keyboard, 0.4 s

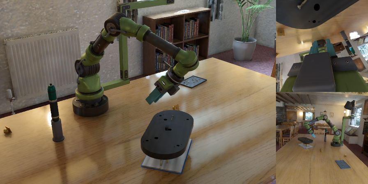R 46 556 1146, -59 78 20, -55 -20 -81, 30. Camera 718, -1 42 91, 100 2 0

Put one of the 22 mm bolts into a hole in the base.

> a4 r7 s15 k2 q25 j6
